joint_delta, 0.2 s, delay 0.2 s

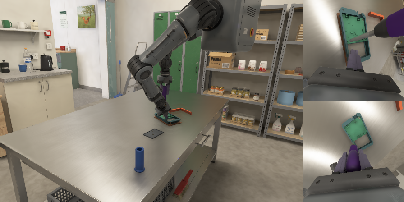R joints 84 9 -115 94 -65 -8 31, 404 -24 216, -1 -1 -100, -61 -80 1, 34. L joints 41 32 -100 86 -11 -9 -92, 363 0 61, 17 -65 -74, -55 -69 47, 0. Torso joints 595. Base. Camera -387 1042 561, 62 -73 -29, -76 -65 3

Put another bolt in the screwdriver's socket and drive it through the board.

R497500498497503498497490 L491479499465508513494500
